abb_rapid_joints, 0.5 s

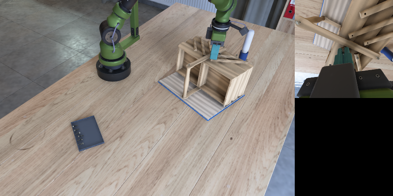R joints -50 33 -49 84 -1 89 133, 440 135 953, 0 0 -100, -35 94 0, 6. Camera 708 -728 1533, -41 59 -69, 82 57 1
MoveAbsJ [-49.9,32.6,-48.6,83.6,-1.4,89.0,132.8], vmax, fine, tool0;
g_MoveTo 5.9;

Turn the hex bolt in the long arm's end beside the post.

MoveAbsJ [-49.9,32.5,-48.5,83.8,-1.4,88.8,133.5], vmax, fine, tool0;
g_MoveTo 19.9;
